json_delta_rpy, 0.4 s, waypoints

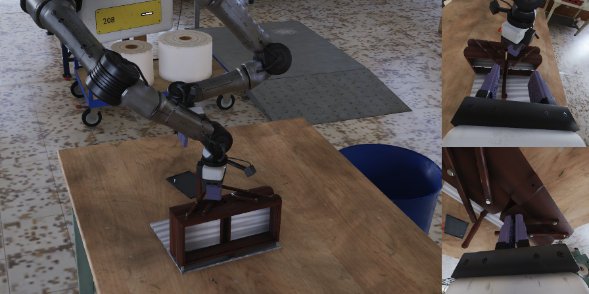R 467 37 183, 0 0 -100, 72 -69 0, 6. L 309 81 274, 90 -25 -36, -27 -96 0, 54. Base. Camera 1778 -906 1174, -71 52 -46, 58 81 2

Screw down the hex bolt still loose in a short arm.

{"right": {"position": {"x": -0.2, "y": -1.0, "z": -1.1}, "rotation": {"roll": 0.0, "pitch": 0.1, "yaw": -55.3}, "grip": 0.00}, "left": {"position": {"x": 0.1, "y": -0.4, "z": 0.0}}, "base": {"forward": 0.0, "left": -0.1, "turn_left": 0.0}}
